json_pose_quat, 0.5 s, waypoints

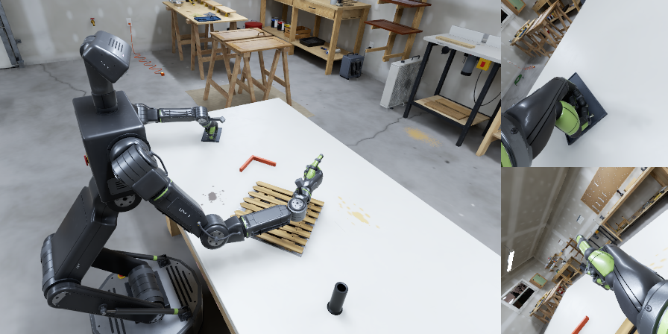R 653 -212 214, 25 96 9, 95 -27 15, 0, tips 69 93 79, 22 38 70, 6 32 59, -11 29 57, -27 38 70. L 548 429 -3, 4 -3 -100, -68 -74 0, 0, tips 18 -38 105, 19 -55 106, 6 -43 72, -10 -40 65, -21 -39 59. Base. Camera -56 -1004 942, 41 70 -59, 88 -48 4
{"right": {"position": [0.653, -0.212, 0.214], "rotation": [0.407, -0.500, -0.450, -0.618], "gripper": 0.000, "thumb": [0.069, 0.093, 0.079], "index": [0.022, 0.038, 0.070], "middle": [0.006, 0.032, 0.059], "ring": [-0.011, 0.029, 0.057], "little": [-0.027, 0.038, 0.070]}, "left": {"position": [0.548, 0.429, -0.003], "rotation": [0.007, 0.932, -0.362, 0.023], "gripper": 0.000, "thumb": [0.018, -0.038, 0.105], "index": [0.019, -0.055, 0.106], "middle": [0.006, -0.043, 0.072], "ring": [-0.010, -0.040, 0.065], "little": [-0.021, -0.039, 0.059]}, "base": [0.000, 0.000, 0.000]}

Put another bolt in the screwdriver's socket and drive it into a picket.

{"right": {"position": [0.653, -0.212, 0.209], "rotation": [0.409, -0.500, -0.445, -0.620], "thumb": [0.065, 0.095, 0.079], "index": [0.023, 0.039, 0.065], "middle": [0.005, 0.036, 0.056], "ring": [-0.012, 0.032, 0.054], "little": [-0.027, 0.039, 0.067]}, "left": {"position": [0.547, 0.428, -0.007], "rotation": [0.008, 0.932, -0.362, 0.020], "thumb": [0.019, -0.044, 0.103], "index": [0.020, -0.050, 0.105], "middle": [0.006, -0.044, 0.071], "ring": [-0.009, -0.040, 0.063], "little": [-0.021, -0.039, 0.056]}}
